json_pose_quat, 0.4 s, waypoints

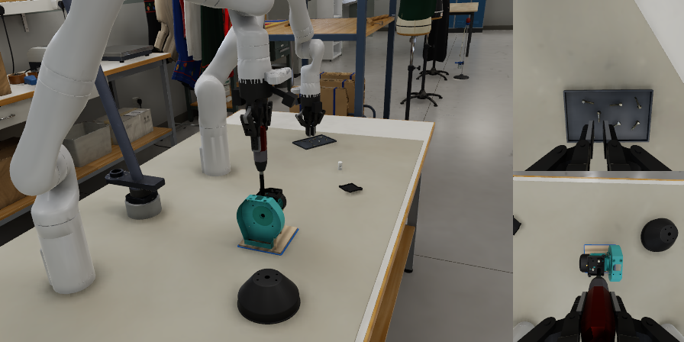R 390 -2 264, 1 0 -100, 2 -100 0, 30. L 281 690 57, 0 0 -100, 59 81 0, 12. Camera 821 -890 605, -41 82 -39, 90 42 -6
{"right": {"position": [0.390, -0.002, 0.264], "rotation": [0.002, 1.000, 0.011, 0.003], "gripper": 0.030}, "left": {"position": [0.281, 0.690, 0.057], "rotation": [0.000, 0.311, 0.950, -0.001], "gripper": 0.012}}

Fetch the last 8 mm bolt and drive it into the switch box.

{"right": {"position": [0.390, -0.002, 0.259], "rotation": [-0.001, 1.000, 0.010, 0.002], "gripper": 0.000}, "left": {"rotation": [0.000, 0.310, 0.951, -0.001]}}
